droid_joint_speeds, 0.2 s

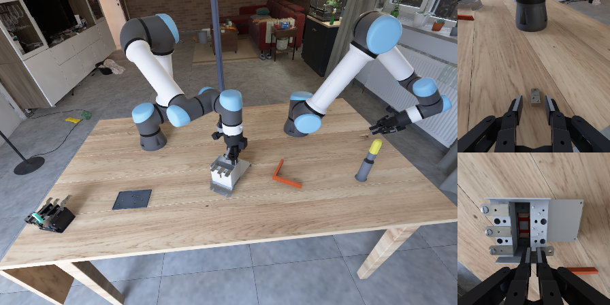R joints 37 15 104 119 90 -18, 421 20 140, 1 0 -100, -82 57 0, 7. L joints -83 29 102 81 101 -9, 199 792 56, -29 -72 -64, -93 37 0, 37. Camera 1102 -23 760, -76 2 -65, 8 100 -6

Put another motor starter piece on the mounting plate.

[0.00, -0.01, 0.00, -0.01, 0.00, 0.00, 1.00, 0.00, 0.00, 0.00, 0.00, 0.00, 0.00, 0.57]
